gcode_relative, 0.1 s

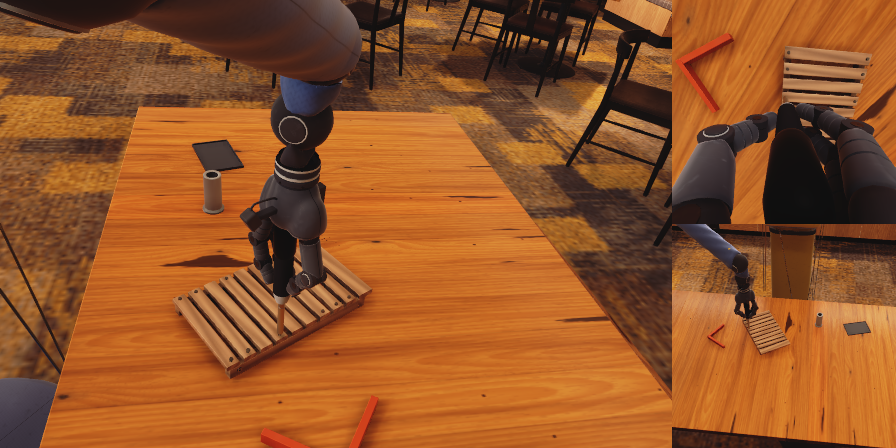R 682 -208 161, -2 1 -100, -51 86 2, 15, tips 0 -18 175, 15 24 178, -15 16 176. Base. Camera 592 -812 708, 20 79 -58, 98 -18 10

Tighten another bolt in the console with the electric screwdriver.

G91 G1 X0.0 Y0.0 Z0.0 A0.0 B0.0 C0.0 S0.4
